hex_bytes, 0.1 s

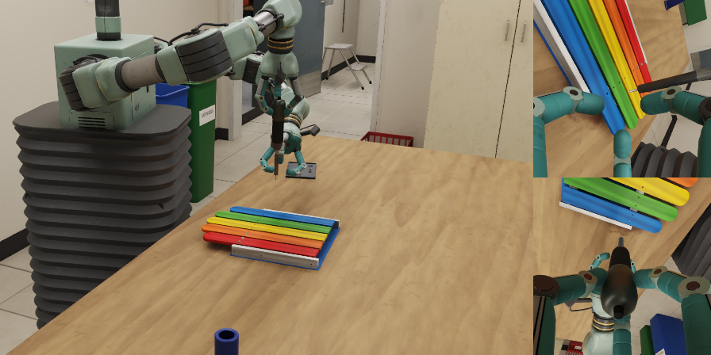R 36 352 1481, 0 99 17, -87 -8 48, 28, tips 0 -25 144, 18 10 143, -18 10 143. L 48 533 1550, -17 53 -83, -4 -84 -54, 39, tips 0 28 133, 24 -13 133, -24 -13 133. Base. Camera 1421, 1 34 94, 100 -2 0

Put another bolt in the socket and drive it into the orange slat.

91181683480B80C6F6E808008008008008008008008008007E087790288975464EA63800800800800800800800800800800800800
